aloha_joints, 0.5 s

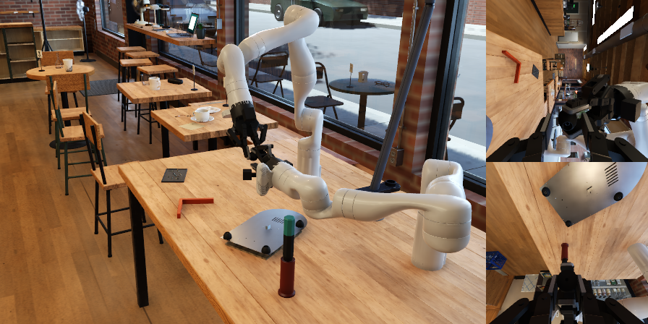R joints 39 21 29 91 -50 67 -88, 490 -3 1085, 4 60 -80, -100 7 0, 27. L joints -42 83 -85 108 -19 26 16, 491 28 1068, 0 -100 0, 0 0 100, 42. Camera 1146 1254 1576, -42 -84 -35, -90 44 0
[-0.742, 1.457, -1.478, 1.888, -0.332, 0.454, 0.280, 0.49, 0.680, 0.370, 0.505, 1.587, -0.880, 1.176, -1.530, 0.31]

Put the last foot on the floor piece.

[-0.741, 1.457, -1.478, 1.889, -0.332, 0.453, 0.280, 0.00, 0.680, 0.370, 0.505, 1.587, -0.880, 1.176, -1.530, 0.00]
